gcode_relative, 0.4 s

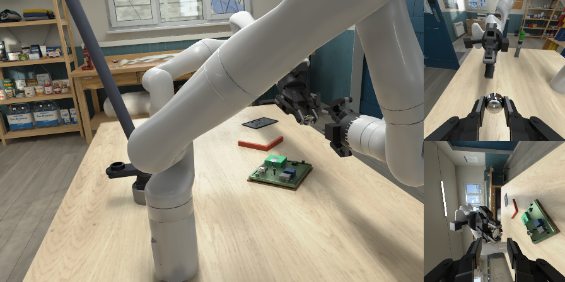R 460 -195 999, 0 99 -12, 0 -12 -99, 43. L 444 -94 990, 1 -87 -50, -100 -4 4, 32. Camera 70 -945 1265, 12 93 -34, 99 -16 -7

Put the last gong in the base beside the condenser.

T1 G91 G1 X2.3 Y-11.6 Z-2.4 A-16.7 B0.0 C-0.1 S43.4
T2 G91 G1 X-16.9 Y33.6 Z-34.8 A15.5 B2.6 C3.2 S23.6
